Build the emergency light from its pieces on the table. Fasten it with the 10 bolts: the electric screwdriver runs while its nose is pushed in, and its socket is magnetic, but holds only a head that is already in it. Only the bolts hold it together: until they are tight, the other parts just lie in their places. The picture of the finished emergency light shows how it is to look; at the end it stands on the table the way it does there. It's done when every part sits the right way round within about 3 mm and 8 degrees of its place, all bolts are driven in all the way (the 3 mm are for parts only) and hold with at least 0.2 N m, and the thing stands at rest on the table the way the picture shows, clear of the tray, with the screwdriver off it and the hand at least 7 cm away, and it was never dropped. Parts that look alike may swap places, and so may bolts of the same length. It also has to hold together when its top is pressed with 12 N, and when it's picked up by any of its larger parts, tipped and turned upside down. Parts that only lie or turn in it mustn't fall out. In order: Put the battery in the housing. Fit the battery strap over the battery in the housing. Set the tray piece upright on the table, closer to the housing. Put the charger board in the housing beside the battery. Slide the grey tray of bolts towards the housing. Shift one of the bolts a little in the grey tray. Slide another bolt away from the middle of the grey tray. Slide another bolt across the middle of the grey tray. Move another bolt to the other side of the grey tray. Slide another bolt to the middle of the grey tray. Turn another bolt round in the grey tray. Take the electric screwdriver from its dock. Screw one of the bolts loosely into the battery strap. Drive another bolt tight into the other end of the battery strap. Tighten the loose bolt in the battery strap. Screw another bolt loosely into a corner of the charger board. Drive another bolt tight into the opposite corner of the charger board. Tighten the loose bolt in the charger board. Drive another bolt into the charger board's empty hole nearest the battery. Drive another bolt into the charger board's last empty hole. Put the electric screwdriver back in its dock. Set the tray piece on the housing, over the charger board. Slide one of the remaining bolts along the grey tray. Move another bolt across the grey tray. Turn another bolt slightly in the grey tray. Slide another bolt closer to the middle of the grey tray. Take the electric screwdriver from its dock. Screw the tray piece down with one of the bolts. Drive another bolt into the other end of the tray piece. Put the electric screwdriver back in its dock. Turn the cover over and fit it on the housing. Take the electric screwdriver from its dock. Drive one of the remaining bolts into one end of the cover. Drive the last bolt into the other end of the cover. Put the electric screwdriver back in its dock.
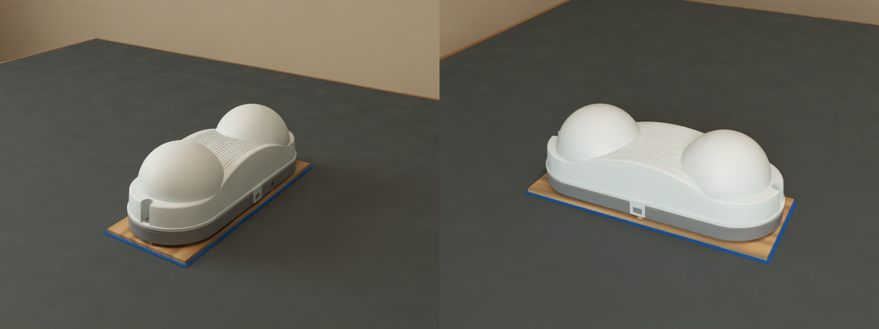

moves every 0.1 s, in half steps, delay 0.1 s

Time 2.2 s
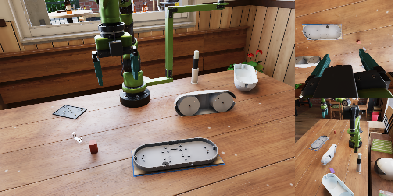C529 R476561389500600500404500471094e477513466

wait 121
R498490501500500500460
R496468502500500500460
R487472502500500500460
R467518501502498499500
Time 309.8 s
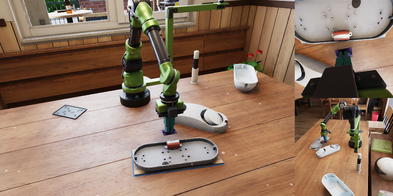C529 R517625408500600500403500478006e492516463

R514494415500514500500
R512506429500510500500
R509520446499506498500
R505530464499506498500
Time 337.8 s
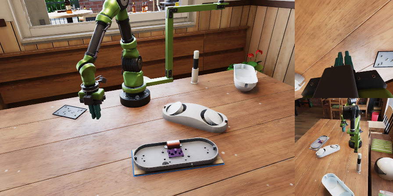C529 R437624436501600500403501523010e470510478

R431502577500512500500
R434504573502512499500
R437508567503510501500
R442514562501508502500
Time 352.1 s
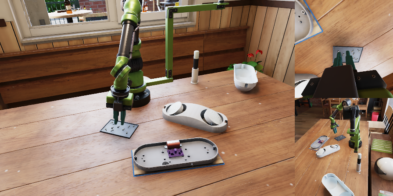C529 R466619417486599506401486508016e487512472

hold
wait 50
R496502506504492504500
R488506521512476510500
R485510532521464514500
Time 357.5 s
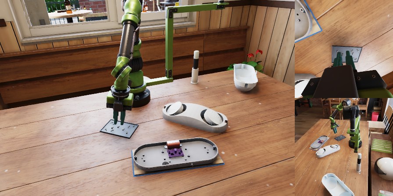C529 R466620418483598507402483503016e487512472

R484510530527456518500
R484510530529450519500
R486510529529448517500
R486510529528448515500
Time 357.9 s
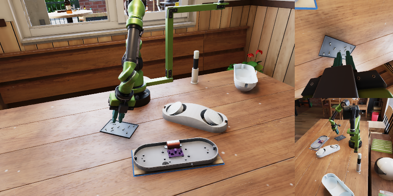C529 R462622425466592518410474464016e490513469

R485510528528448515500
R487510527527448513500
R487512527526448512500
R487514527526448512500
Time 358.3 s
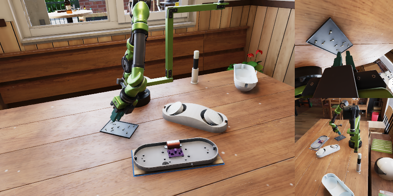C529 R459624431449584518435477427016e493515468

R488514526526446512500
R487516524527446509500
R487520522526446507500
R490524521522452505500e525510496
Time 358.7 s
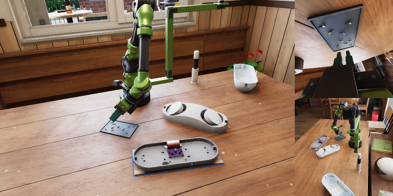C529 R456628437436576511472491404016e497516468

R495530516514466502500
R496528511507480501500
R498514505504492500500
hold
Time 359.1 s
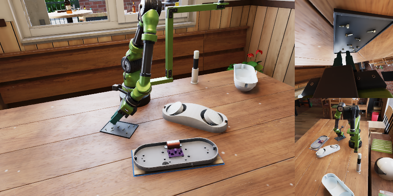C529 R454634440433574503495500400016e503518466

hold
hold
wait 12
R500502500
R499506498
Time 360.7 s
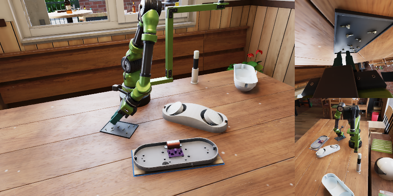C529 R454634440433574504495501400016e503519465

R499508498
R499510498
R502510499
hold
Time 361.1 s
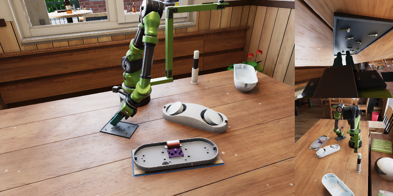C529 R454636440433574504495501400016e504520464

hold
R500502500498500501497
R500502500500500500496
R500502500500500500508
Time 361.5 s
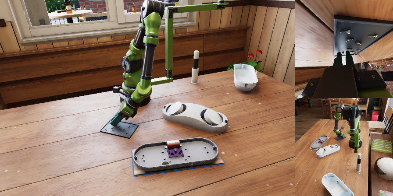C529 R454636440433574503495500400015e505521463

R500502500500500500497
hold
R498502501500500500497
hold
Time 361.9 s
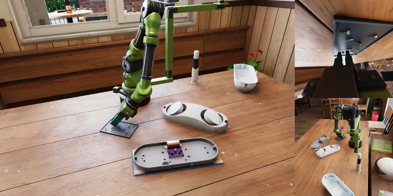C529 R454636440433574503495500400014e505521463

R500502500500500500497
hold
R500502500500500500497
hold
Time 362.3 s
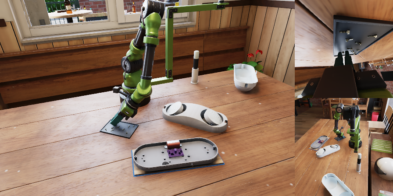C529 R454636440433574503495500400010e505521463

hold
hold
hold
hold
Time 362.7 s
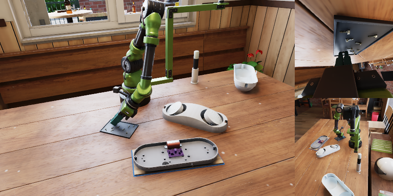C529 R454636440433574503495500400007e505521463

R500502500500500500496
R500502500500500500497
hold
R500502500501500497508
hold
R500502500500500500500
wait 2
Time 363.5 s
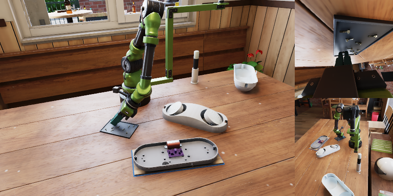C529 R454636440433574504495500400007e505521463

hold
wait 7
R500496500499506498500
R501486502498518496500
R504482503500534496500
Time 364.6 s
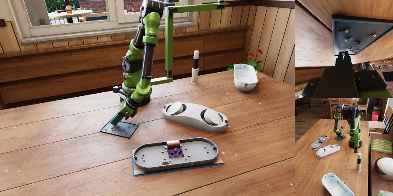C529 R454635440434575506491500400007e504520463

R507488505500548496500
R510494506500554496500
R510498506501556497500
R511502504503558501500
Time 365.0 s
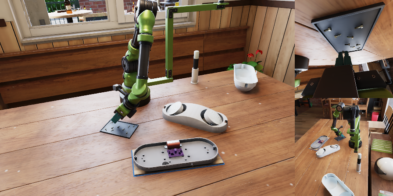C529 R456633441441577525461500408007e499519461

R511504504504558503500
R511506504504548503500
R507512501502534504500
R503512501502520504500
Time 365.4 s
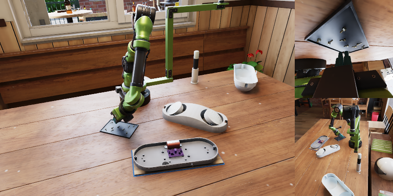C529 R458633442456575549427501432007e497524453

hold
hold
R500500500500500500500
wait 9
R500502500
R499506498500500500514
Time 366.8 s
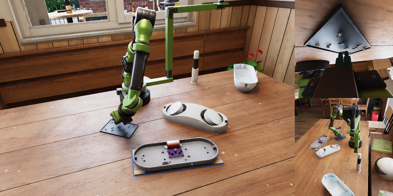C529 R459635442459574553421501439007e497526450

R497504499500500500506
hold
R500500500
hold
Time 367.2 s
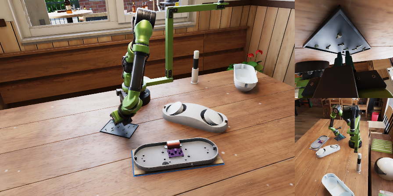C529 R459636442459574553421501439013e497527449

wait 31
R500496500500502500506
R500484500498514501500
R501474497498526501500
R504478496497540499500
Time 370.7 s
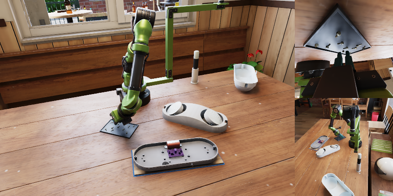C529 R459634442461574555418500442013e496526450

R505486493496552500497
R505490488496556502500
R505494487498556501500
R506496486500556500500
